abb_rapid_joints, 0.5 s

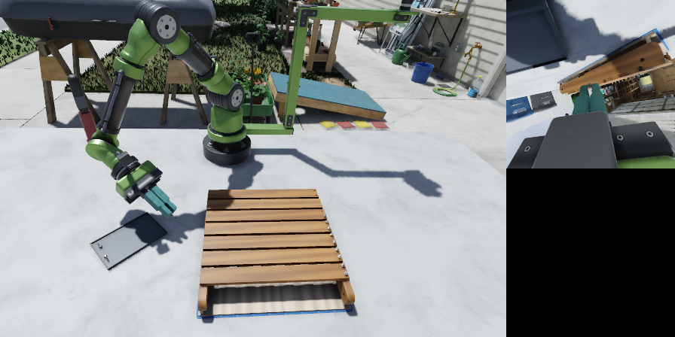R joints 40 39 -10 113 39 89 9, 358 -136 70, 47 72 -52, -79 60 13, 6. Camera 838 10 551, -80 8 -60, 7 100 5
MoveAbsJ [40.2,39.2,-10.2,112.6,39.1,89.3,9.2], vmax, fine, tool0;
g_MoveTo 5.9;

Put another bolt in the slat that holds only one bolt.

MoveAbsJ [21.0,29.4,-9.3,109.8,21.9,82.0,23.3], vmax, fine, tool0;
g_MoveTo 0.0;
